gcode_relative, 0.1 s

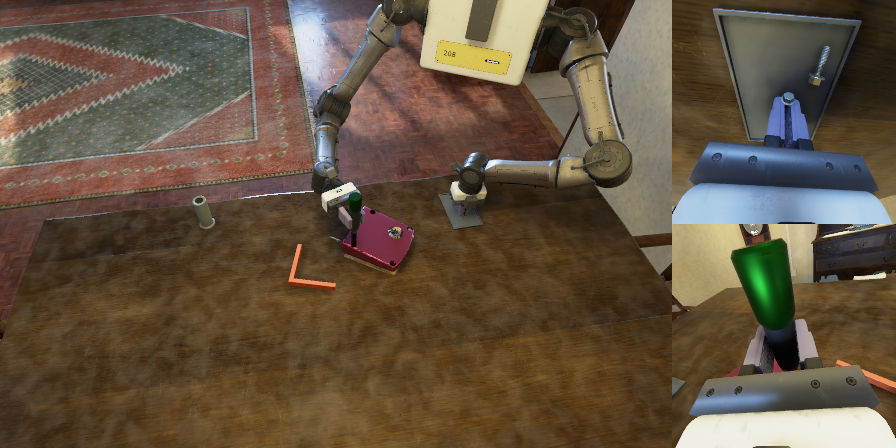R 615 -163 177, 64 77 0, 77 -64 0, 29. L 329 97 16, 0 0 -100, -43 90 0, 5. Base. Camera 1345 86 1095, -59 -24 -77, -37 93 -1

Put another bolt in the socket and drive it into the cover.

T1 G91 G1 X0.1 Y0.0 Z-0.7 A0.0 B0.0 C0.0 S17.7
T2 G91 G1 X0.0 Y0.0 Z0.0 A0.0 B0.0 C0.0 S0.0
